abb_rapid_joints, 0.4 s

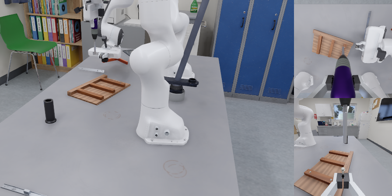R joints -17 27 17 139 85 81 15, 474 -157 136, 0 100 -5, 100 0 0, 2. L joints 28 10 19 105 -3 66 48, 477 -74 342, -1 0 -100, 0 -100 -1, 35. Camera -71 1325 632, 15 -89 -44, -98 -19 5
T_ROB_R: MoveAbsJ [-16.8,27.3,16.5,139.0,85.3,80.7,15.2], vmax, fine, tool0;
T_ROB_R: g_MoveTo 2.1;
T_ROB_L: MoveAbsJ [27.9,9.7,19.4,105.1,-3.3,66.3,48.5], vmax, fine, tool0;
T_ROB_L: g_MoveTo 35.2;

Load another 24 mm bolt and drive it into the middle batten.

T_ROB_R: MoveAbsJ [-14.5,31.8,21.5,136.1,91.8,81.2,13.3], vmax, fine, tool0;
T_ROB_R: g_MoveTo 3.2;
T_ROB_L: MoveAbsJ [27.8,9.7,19.4,104.9,-3.2,66.5,48.5], vmax, fine, tool0;
T_ROB_L: g_MoveTo 0.2;
